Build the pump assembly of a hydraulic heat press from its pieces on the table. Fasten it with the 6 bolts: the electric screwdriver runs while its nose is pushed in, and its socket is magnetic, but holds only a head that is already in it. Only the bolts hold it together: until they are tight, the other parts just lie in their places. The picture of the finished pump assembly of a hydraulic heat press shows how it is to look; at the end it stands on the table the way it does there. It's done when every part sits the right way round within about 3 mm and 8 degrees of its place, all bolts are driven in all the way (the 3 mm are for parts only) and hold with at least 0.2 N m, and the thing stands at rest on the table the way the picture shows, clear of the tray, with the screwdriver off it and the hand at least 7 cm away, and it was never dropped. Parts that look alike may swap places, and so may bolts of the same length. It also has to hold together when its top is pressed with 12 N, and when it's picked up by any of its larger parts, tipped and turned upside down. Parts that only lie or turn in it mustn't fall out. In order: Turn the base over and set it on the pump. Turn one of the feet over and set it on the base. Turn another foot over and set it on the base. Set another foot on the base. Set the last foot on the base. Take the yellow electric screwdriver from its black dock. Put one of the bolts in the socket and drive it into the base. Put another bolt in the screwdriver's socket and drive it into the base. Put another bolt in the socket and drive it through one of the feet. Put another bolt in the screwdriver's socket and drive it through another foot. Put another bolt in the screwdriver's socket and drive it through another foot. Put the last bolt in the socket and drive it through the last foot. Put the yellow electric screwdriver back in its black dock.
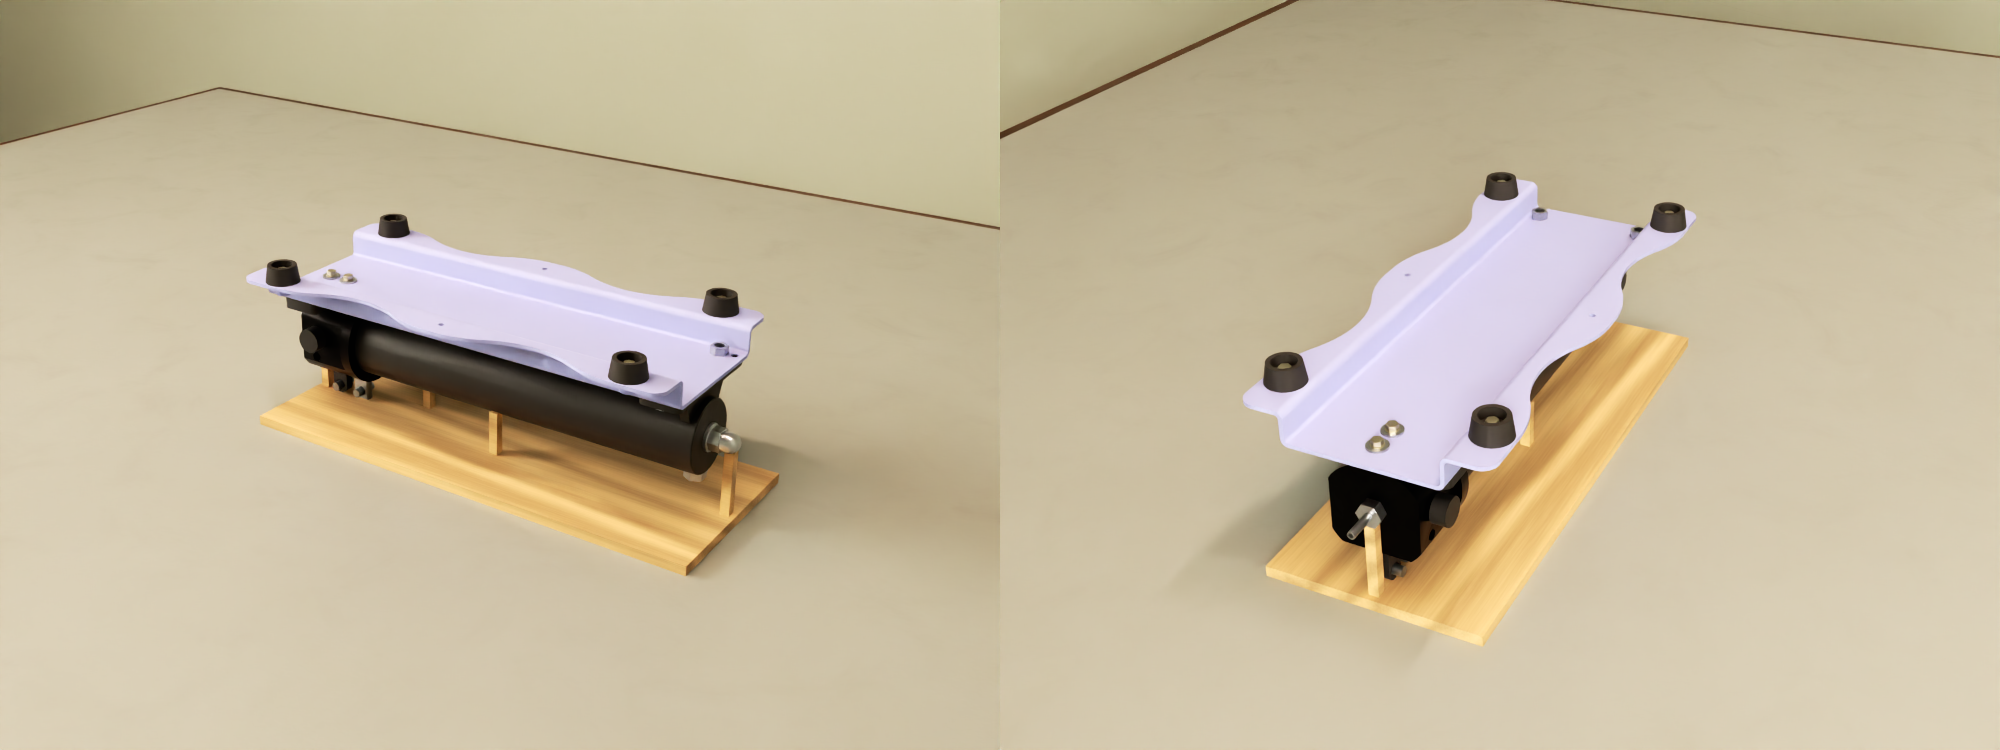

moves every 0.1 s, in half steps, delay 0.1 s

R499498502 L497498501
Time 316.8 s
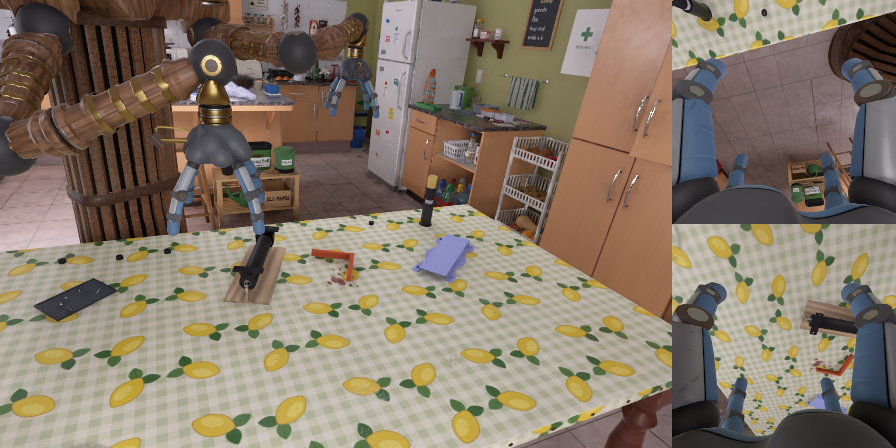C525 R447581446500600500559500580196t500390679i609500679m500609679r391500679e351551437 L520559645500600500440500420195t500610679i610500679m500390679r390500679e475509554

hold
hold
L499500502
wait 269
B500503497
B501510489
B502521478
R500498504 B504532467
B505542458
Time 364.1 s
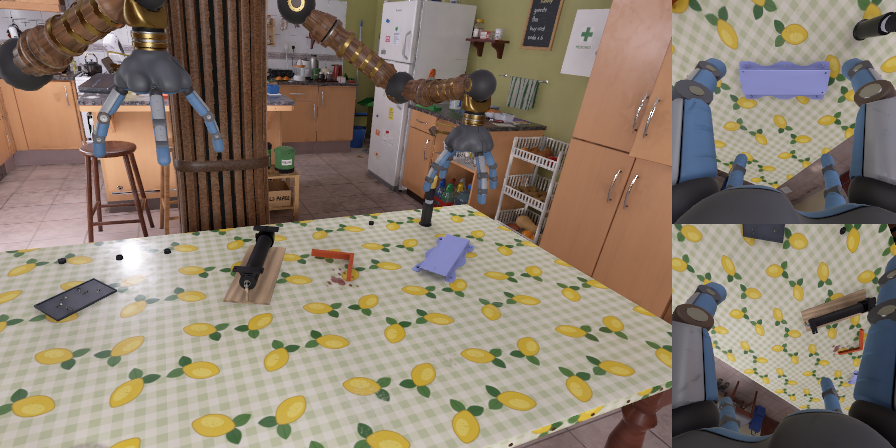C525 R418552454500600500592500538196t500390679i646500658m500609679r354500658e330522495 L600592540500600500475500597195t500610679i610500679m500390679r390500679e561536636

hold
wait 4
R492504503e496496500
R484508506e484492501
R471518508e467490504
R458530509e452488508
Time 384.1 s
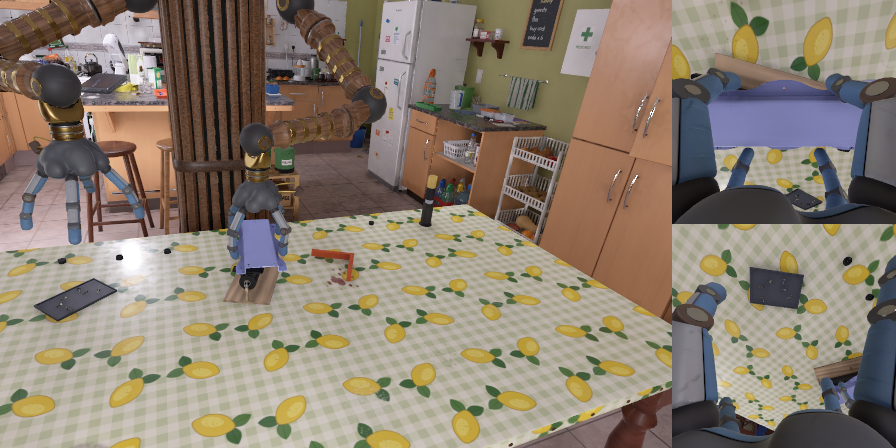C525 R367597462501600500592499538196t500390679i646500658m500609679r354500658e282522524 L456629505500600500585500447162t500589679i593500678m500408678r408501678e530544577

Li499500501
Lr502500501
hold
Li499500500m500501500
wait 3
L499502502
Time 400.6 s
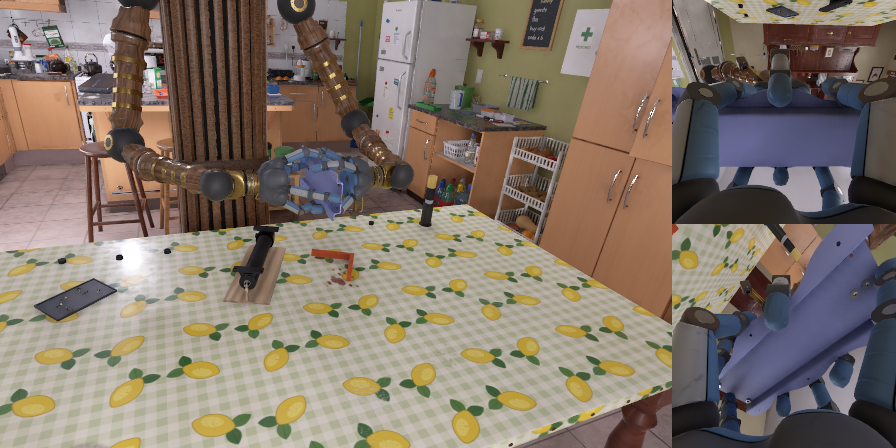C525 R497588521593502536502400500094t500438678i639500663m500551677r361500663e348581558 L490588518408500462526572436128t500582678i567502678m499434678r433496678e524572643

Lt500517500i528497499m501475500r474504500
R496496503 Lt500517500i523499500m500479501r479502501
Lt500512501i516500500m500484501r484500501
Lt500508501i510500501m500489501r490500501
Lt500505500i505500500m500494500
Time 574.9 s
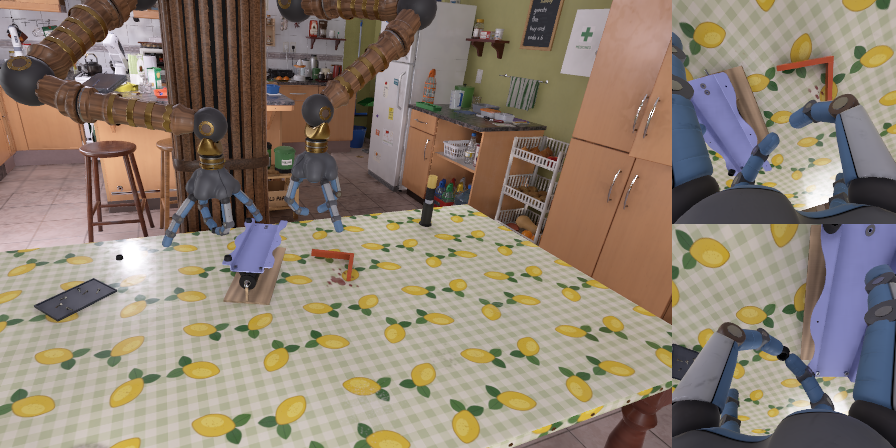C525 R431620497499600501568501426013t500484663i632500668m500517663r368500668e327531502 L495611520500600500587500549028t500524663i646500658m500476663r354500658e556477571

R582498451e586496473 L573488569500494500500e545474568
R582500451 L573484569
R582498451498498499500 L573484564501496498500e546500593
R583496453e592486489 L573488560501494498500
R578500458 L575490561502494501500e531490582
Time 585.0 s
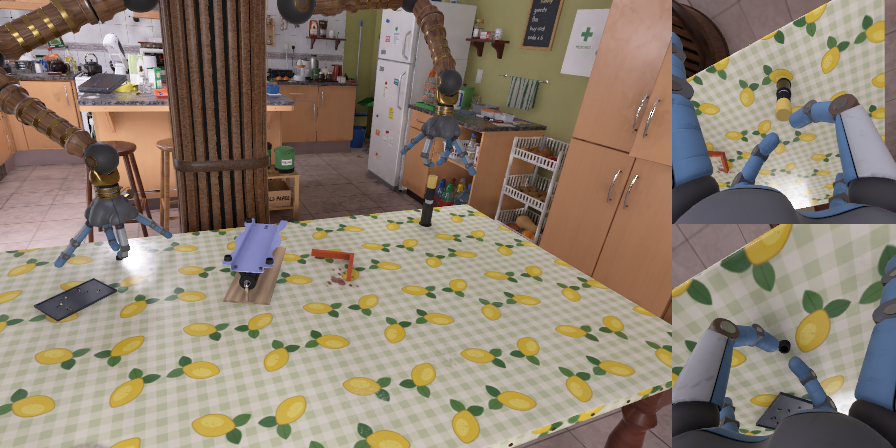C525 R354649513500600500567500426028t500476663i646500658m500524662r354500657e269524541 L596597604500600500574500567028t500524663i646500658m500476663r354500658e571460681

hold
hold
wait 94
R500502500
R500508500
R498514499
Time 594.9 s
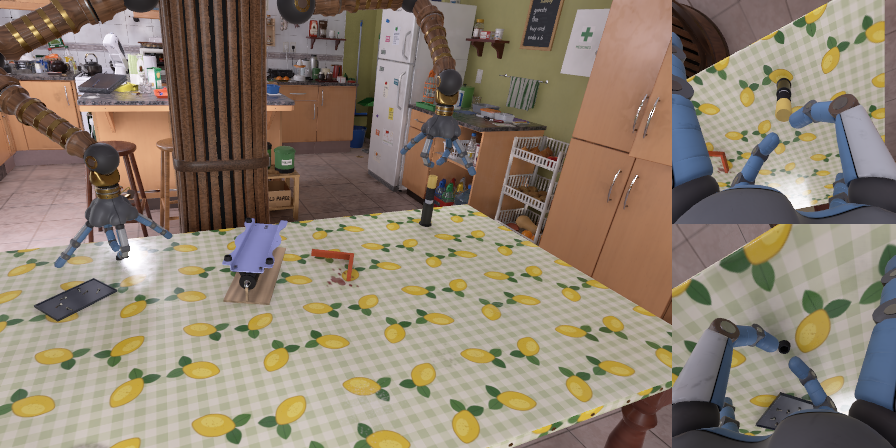C525 R354650513500600500567499426028t500476663i646500658m500524662r354500657e270524541 L596597604500600500574500567028t500524663i646500658m500476663r354500658e571460681

R498516499
R498514499
R497510501
R499506502
hold
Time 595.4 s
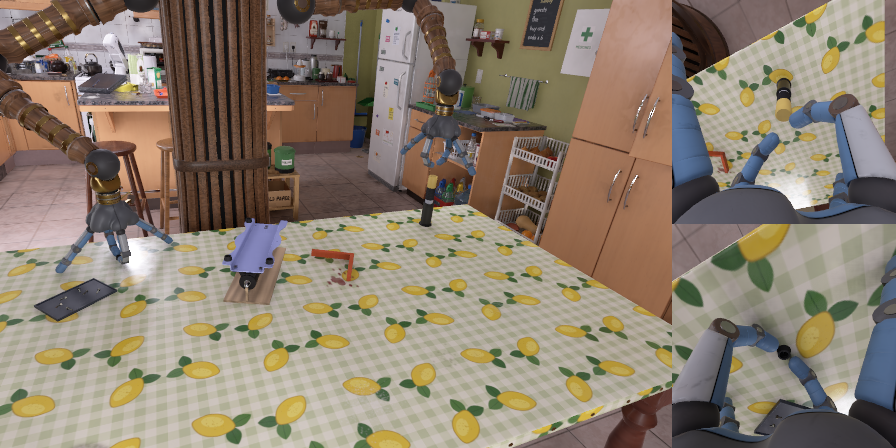C525 R354654513500600500567500426028t500477663i646500658m500524662r354500657e271526541 L596597604500600500574500567028t500524663i646500658m500476663r354500658e571460681

hold
Rt500505500m500496500
hold
Rt500505500m500495500
Rt500504500m500495500
Rt500504500m500495500
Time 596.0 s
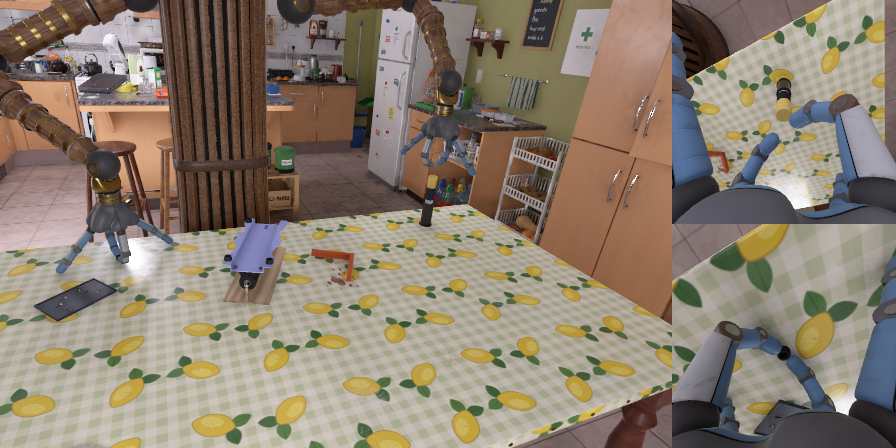C525 R354654513500600500567500426017t500482662i646500658m500519662r354500657e271526541 L596597604500600500574500567028t500524663i646500658m500476663r354500658e571460681

Rt500500501m501500500
Rt500501499i497500502m500498498r502500502
R497502501i493500506r504500504
R497500501t500502499i493500506m500496498r506500505
R497494501i494500505r505500504
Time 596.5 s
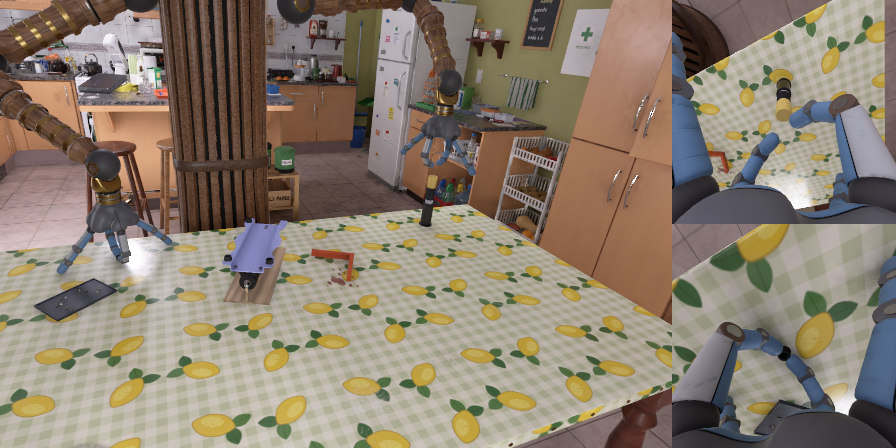C525 R354654513500600500567500426015t500484662i641500661m500518662r357500660e271526541 L596597604500600500574500567028t500524663i646500658m500476663r354500658e571460681

R496488500i493500505r504500504
R496482500r505500504
R497480501i496500503r504500503
R500484500r501500500
R500490500i498500501
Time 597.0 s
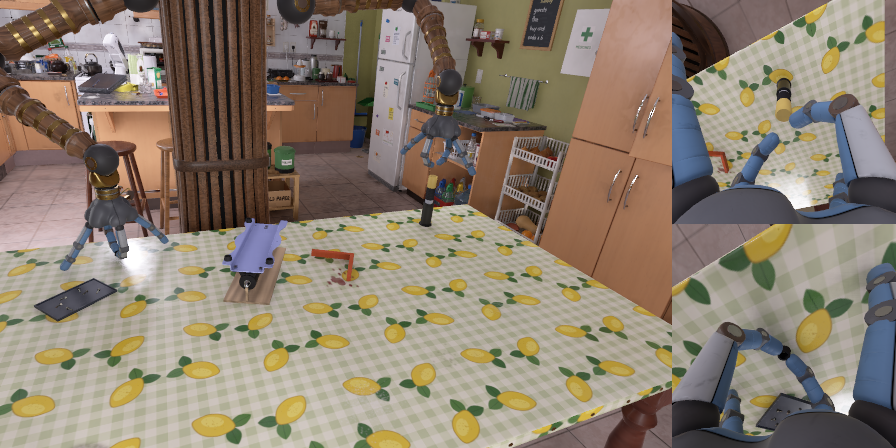C525 R354650513500600499567499426014t500484663i633500668m500517663r367500668e270524541 L596597604500600500574500567028t500524663i646500658m500476663r354500658e571460681

hold
hold
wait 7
Rt500502498
R499496502
R499486502
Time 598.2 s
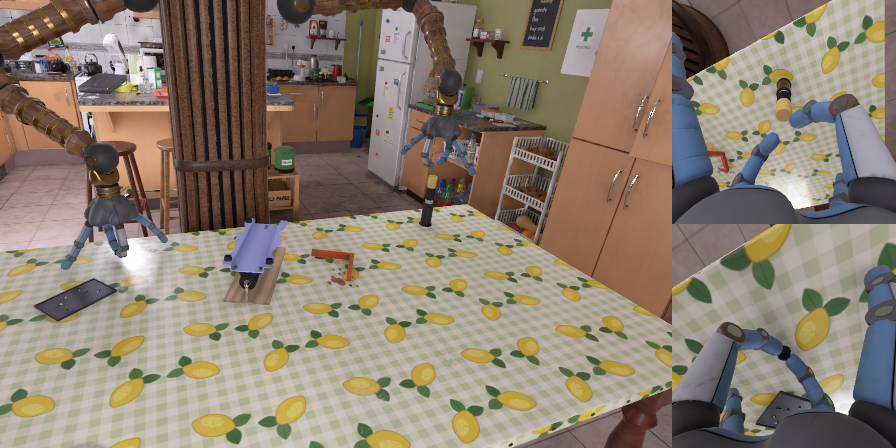C525 R354649513500600500567500426014t500484663i631500668m500517663r368500669e270524541 L596597604500600500574500567028t500524663i646500658m500476663r354500658e571460681

R507478503500502500500t500502499
R530472508500508500500
R553468510500516500500e520522487
R567464513500522500500
R575462514500524500500
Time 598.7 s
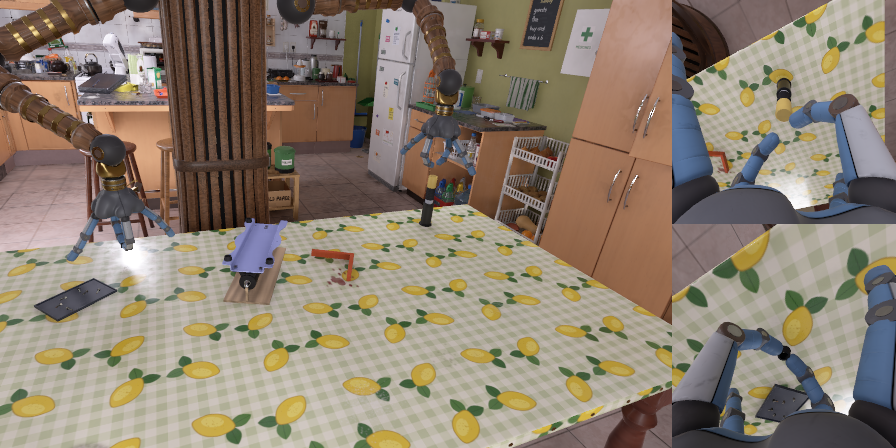C525 R361643514500600499562499422014t500484663i631500668m500517663r368500669e271525540 L596597604500600500574500567028t500524663i646500658m500476663r354500658e571460681

R585462512500524500500
R590464512500526500500m499497499
R591464513500526500500
R589464514500526500500
R587466518500526500500m500497498
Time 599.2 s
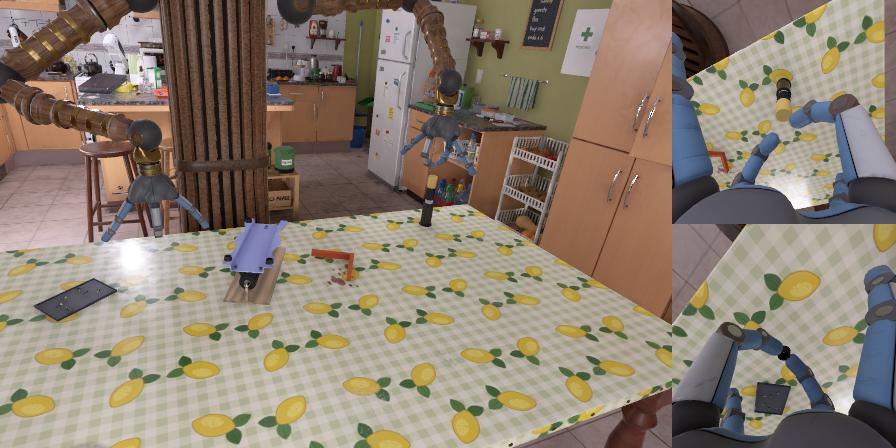C525 R385632518500600500541500409014t500484663i631500668m499517663r368500669e284540536 L596597604500600500574500567028t500524663i646500658m500476663r354500658e571460681

R585466521498526499500
R583464521498524499500
R584468519500524500500e586550488
R585478517500526500500
R588488516498528499500m501497498
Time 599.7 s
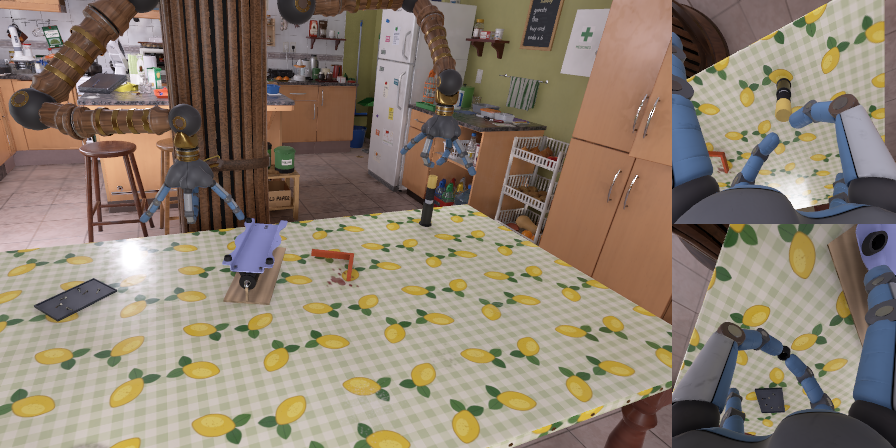C525 R409622523500600500517500401014t500484663i631500668m499517663r368500669e306555534 L596597604500600500574500567028t500524663i646500658m500476663r354500658e571460681

R589492519498528499500
R589494519498528499500
R591492518498528499500m500497498e601536511
R591492518498526499500
R588496516499526497500
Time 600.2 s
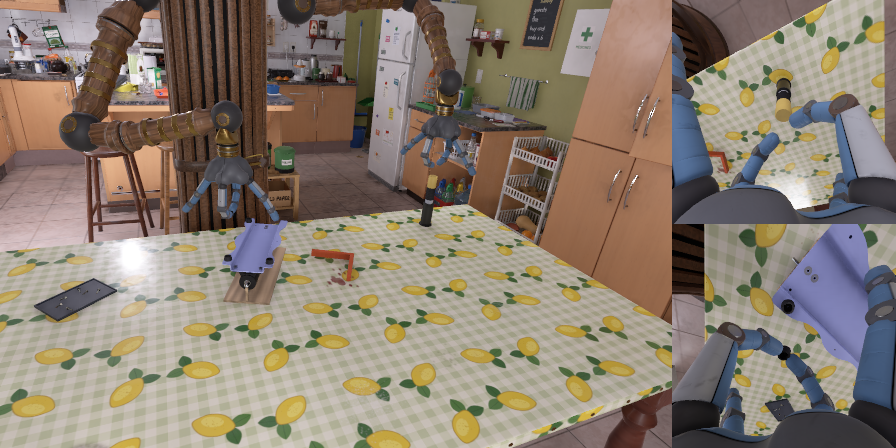C525 R435620527499600501489500401014t500484663i631500668m500517663r368500669e333569537 L596597604500600500574500567028t500524663i646500658m500476663r354500658e571460681

R585498517497526496500e588516507
R582498515496524498500e582502491
R580498514497524496500e575484470
R579502512497524496500e570480470
R573510509497520496500
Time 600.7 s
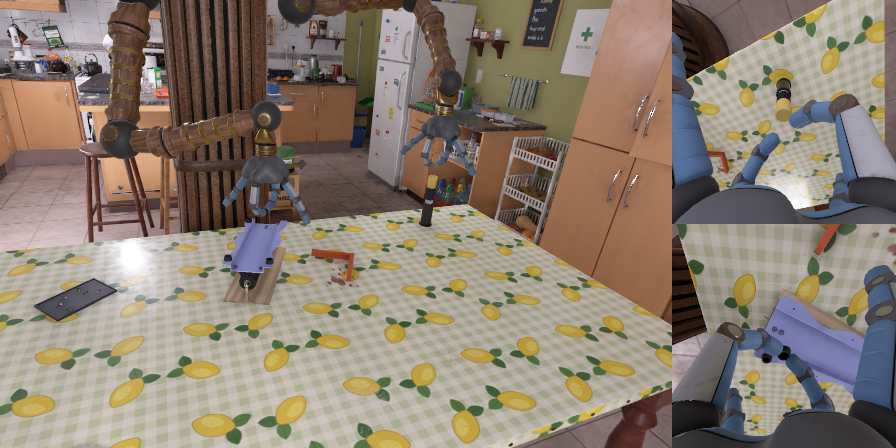C525 R459620532498600501464500407014t500484663i631500668m500517663r368500669e358571536 L596597604500600500574500567028t500524663i646500658m500476663r354500658e571460681

R546524507500512496500
R516534503
R500530500497500496500
R496518498e496500498
R496508498
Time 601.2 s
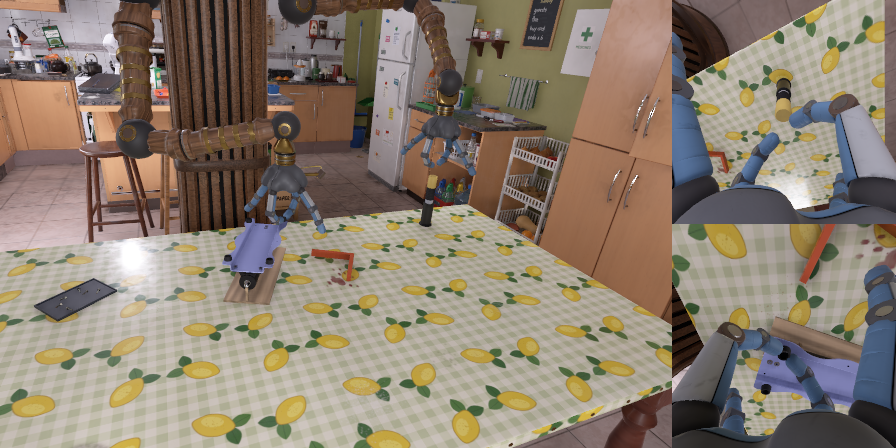C525 R470626534499600500454500411014t500484663i631500668m500517663r368500669e367571537 L596597604500600500574500567028t500524663i646500658m500476663r354500658e570460681

hold
hold
hold
hold
hold
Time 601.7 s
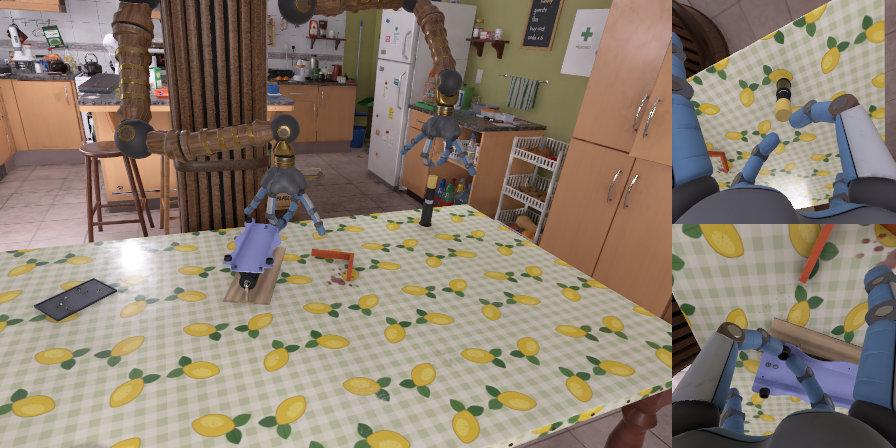C525 R470628534499600500455500411014t500484663i631500668m500517663r368500669e367571536 L596597604500600500574500567028t500524663i646500658m500476663r354500658e570460681

hold
Rm499497498
hold
hold
Rm500497498
hold
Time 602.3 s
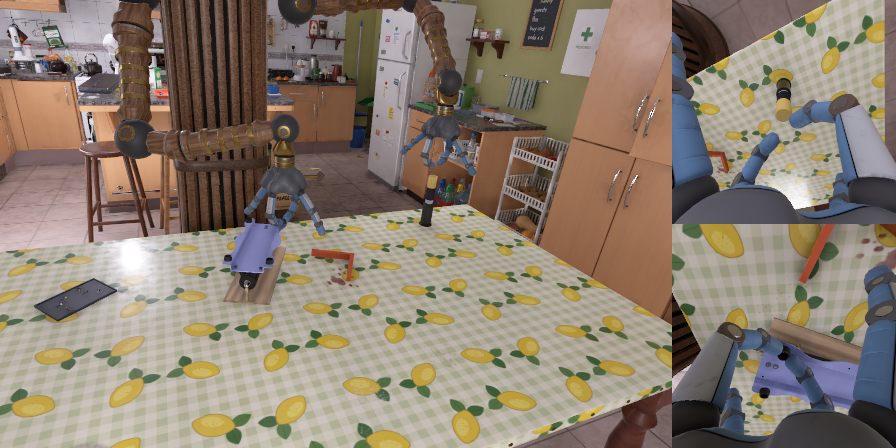C525 R470628534499600500455500411014t500484663i631500668m499517663r368500669e367571536 L596597604500600500574500567028t500524663i646500658m500476663r354500658e570460681

R498500504
R500504504
Rm501497498
R497504501
hold
R497500501m500497498
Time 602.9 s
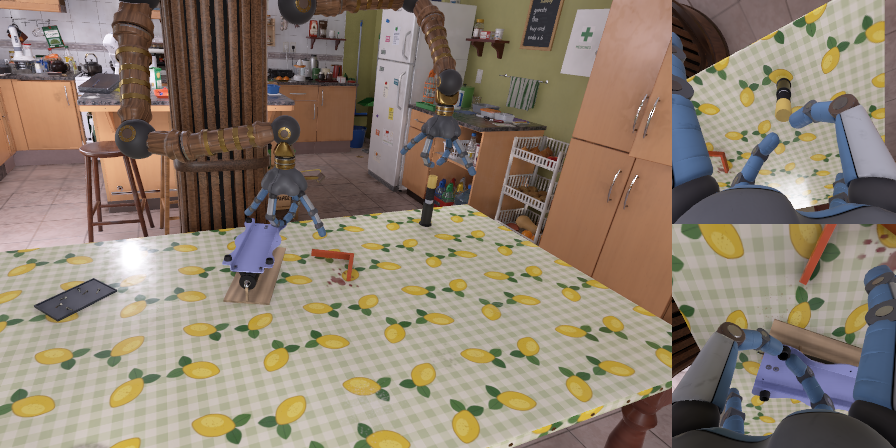C525 R470629534499600500455500411014t500484662i631500668m500517663r368500669e367571537 L596597604500600500574500567028t500524663i646500658m500476663r354500658e570460681

hold
hold
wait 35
Lt500502501m500499501
Lt500515510i494500505m500485510r507500505
Lt500540519i481500513m500457519r519500513
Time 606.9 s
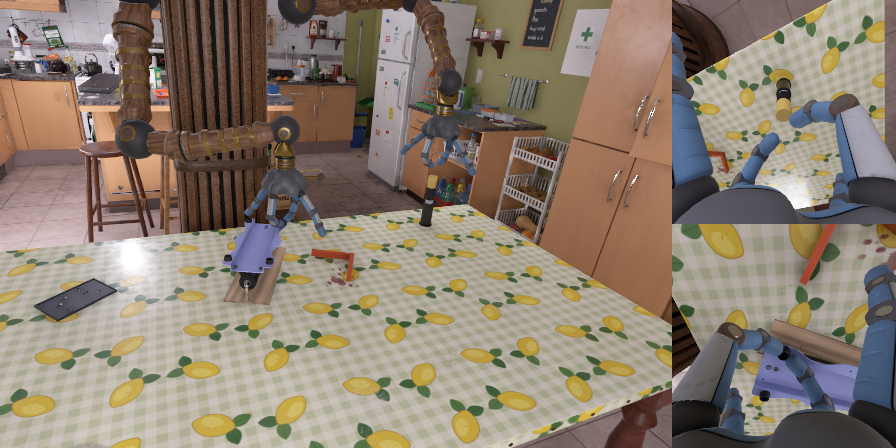C525 R470629534499600500455500411013t500484662i631500668m500517662r368500669e367571537 L596597604500600500574500567030t500525664i645500658m500475664r355500658e570460681

Lt500569516i471500518m500434516r529500517
Lt500564505i472500515m500436505r527500515
Lt500543496i482500509m501455497r518500509
hold
hold
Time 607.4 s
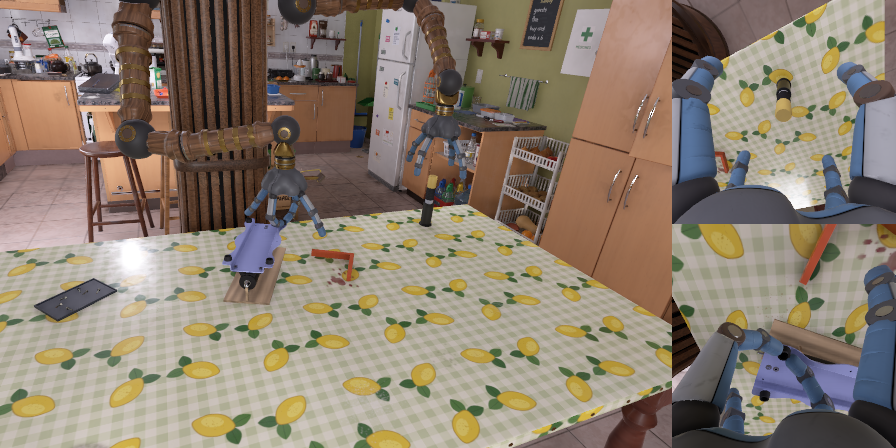C525 R470629534499600500455500411013t500484662i631500668m500517662r368500669e367571537 L596597604500600500574500567193t500607680i612500678m500395680r388500678e570460681

Lm500498499r501500500
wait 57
Rm500498499r495500496 Lt500497500i497500500m500502500r503500500
Rt500501500m500499500r498500499 L496500500t500494500i495500500m500505500r505500500
Rt500499500m500501500r499500500 L496502500t500493500i493500500m500506500r507500500
Rt500498500 L495504497t500490500i490500500m500510500r510500500
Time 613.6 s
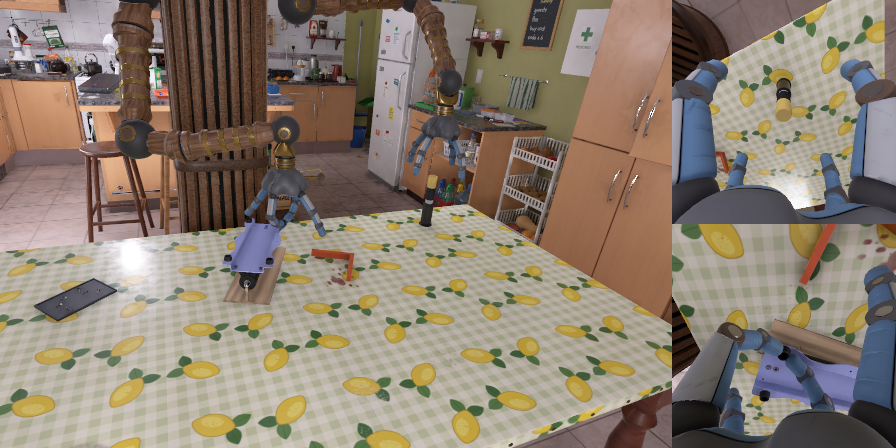C525 R470629534499600500455500411013t500484662i631500668m500517663r368500669e367571537 L596597604500600500574500567194t500607679i607500679m500393679r394500679e571460681

R497498501t500496500i501500499m500503500 L495504497t500490500i489500500m500511500r512500500
R497490501t500496500m500504500 L495504497t500492500i489500500m500511500r511500500
R496482503t500495500i503500498m500506500r496500497 L496506498t500494500i489500500m500510500r511500500
R487472496500496500500t500496500i508500495m500504500r492500494 L495508497t500495500i489500500m500510500r511500500
R472466484500492500500i509500494r494500495 L491508496t500494500i489500500m500510500r511500500
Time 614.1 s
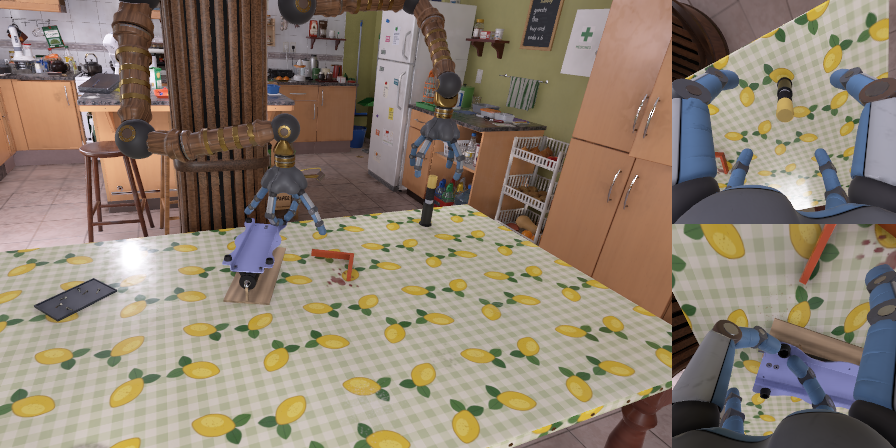C525 R470627534499600500455500411022t500479662i633500667m500521662r368500669e367571536 L595599603500600500574500568163t500593679i590500679m500410679r410500679e571462680

R450472467500486500500i509500493r494500495e460490481 L489510495t500493500i489500500m500511500r512500500
R428486452500480500500i506500495r492500494 L492512494t500492500i489500500m500511500r512500500
R417492446502478501500r492500493e428488478 L494512495t500491500i489500500m500511500r512500500
R414494447502476501500i502500498 L495512497t500491500i489500500m500511500r512500500
R414496445499476502500r497500497e426480479 L497510501t500491500i488500500m500511500r512500500
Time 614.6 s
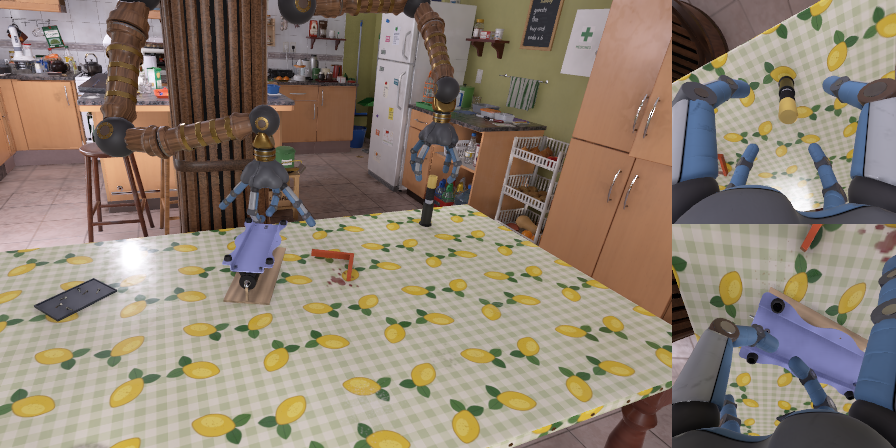C525 R455621524500600500469500405027t500477662i645500659m500523662r357500660e353569533 L594603602500600500574500567135t500581679i573500679m500426679r429500679e572465678

R414500445501476503500t500502500i501500499m500498500r496500496 L499510502t500491500i488500500m500512500r512500500
R414500445501476503500t500504500m500496500e426470479 L499510502t500490500i488500500m500512500r512500500
R414498445502476501500t500504500m500496500 L497510501t500488500i487500500m500513500r512500500
R411498446502476501500t500504500m500495500 L497512501t500488500i494500500m500512500r506500500
R411500446501476503500t500501500m500498499r496500496e427464485 L497512501t500488500i494500500m500506500r505500500
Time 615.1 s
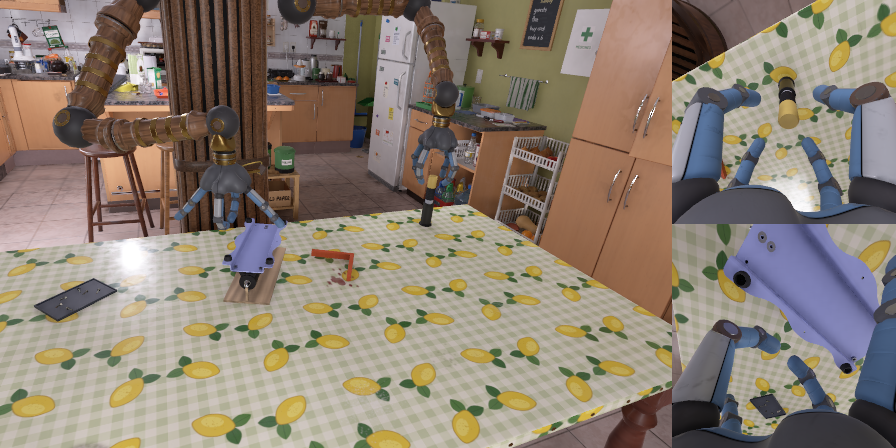C525 R432621509500600500493500400021t500480662i646500657m500520663r359500662e330562529 L594606602500600500574500567101t500565679i555500679m500444679r447500679e573468678

R412504448499478502500t500507496i495500504m500489493r498500498 L497510501t500488500i496500500m500504500
R413510451500478500500t500512491i492500506m500482486r502500501 L497508501t500494498i488500497m500511497r511500497
R414514449502476501500t500513491i492500506m500482486r505500504e436460495 L497508501t500485495i473500491m500526491r526500491
R414518449502476501500t500507496i492500506m500491494r506500504 L499508502t500478492i466500485m500534485r534500485
R416518448500478500500t500493507i506500496m500510509r494500495 L499506502t500501502i510500503m500490503r490500503
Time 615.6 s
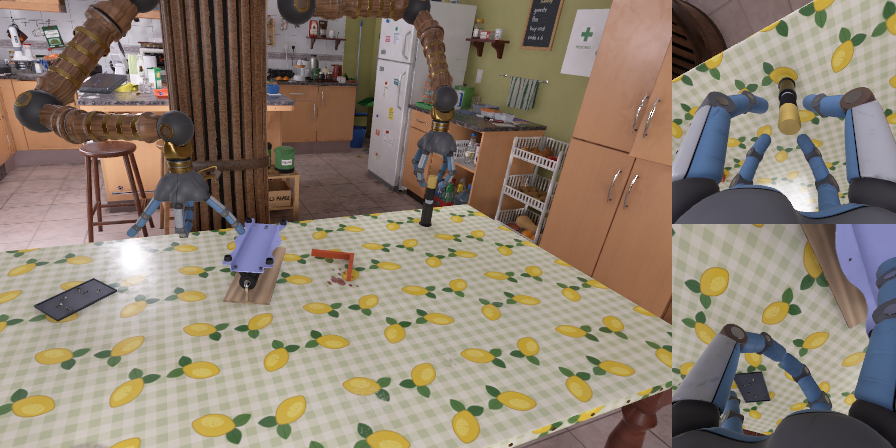C525 R408623494500600500516500401000t500491656i639500663m500506654r365500667e309552527 L594610602500600500574500567065t500547677i538500676m500462676r462500676e573471677

R418520449500478500500i507500495r490500492e452464499 L497504501
R416522448500478500500i508500494 L496502500t500513505i526501508
R414522449500478500500t500498501 L496502500t500504501i510500502e502500492
R414524449500478500500e461466503 Li502500500
R414524449500476500500r495500496
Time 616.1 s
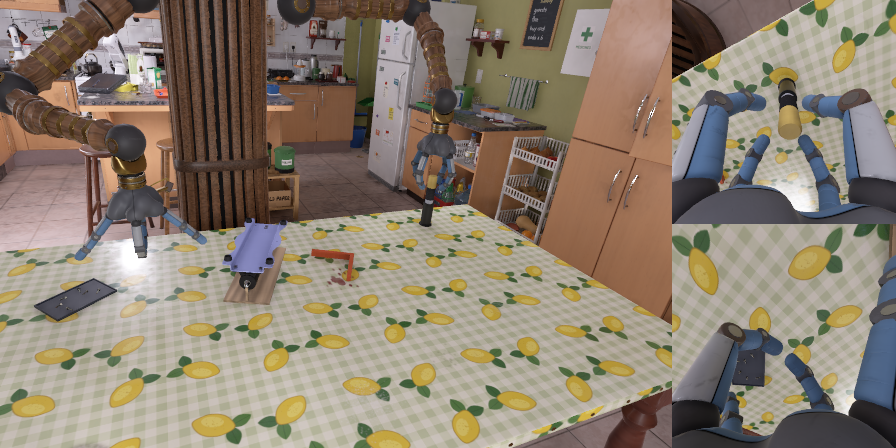C525 R385629479500600500538500407012t500484663i645500658m500516662r361500664e294544528 L594611602500600500574500567075t500548679i548500679m500453679r453500679e573472676

R413522451498476499500 Li499500500
R414524454498478499500r495500496
R417518451499478502500r496500496e478470494
R419518447499478502500
R422522449498478499500
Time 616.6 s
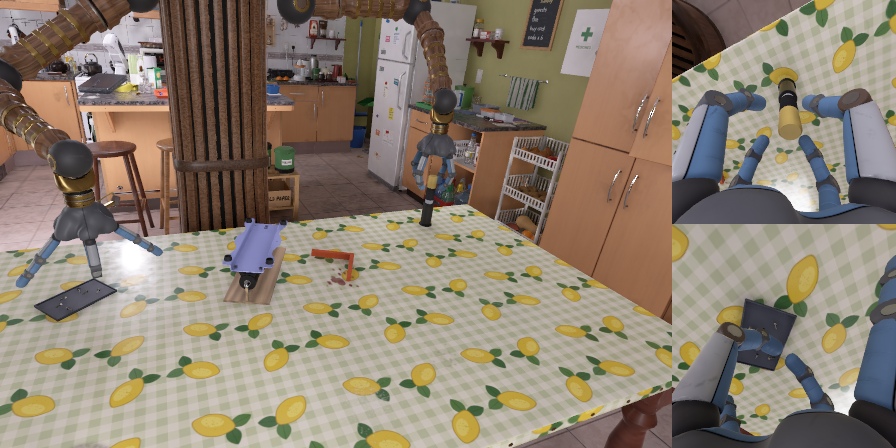C525 R361636465500600500558500418013t500484663i646500658m500516663r356500660e286534529 L594611602500600500574500567076t500548679i548500679m500453679r453500679e573471676

R425526453498480499500
R445536467500486500500e506496492
R468544482499492502500
R487540494497496501500
R498528499
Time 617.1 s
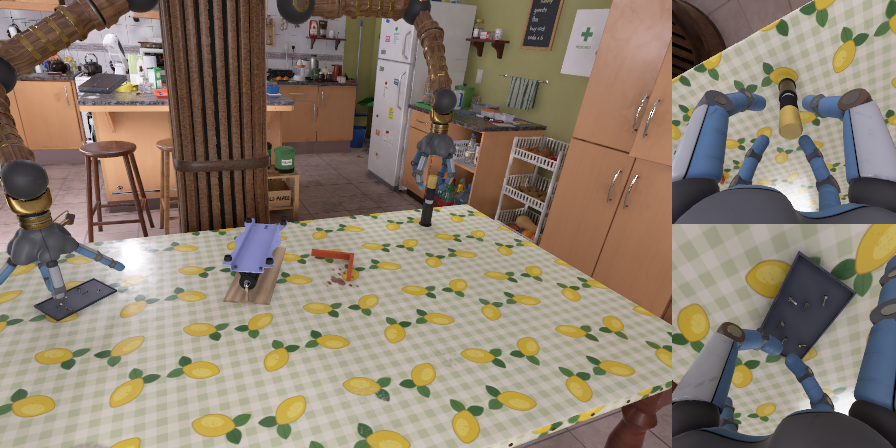C525 R345645453500600501570500429013t500484663i646500658m500516663r354500658e286532528 L594611601500600500574500567076t500548679i548500679m500453679r453500679e573471676

R501514503
R499504502
hold
hold
hold
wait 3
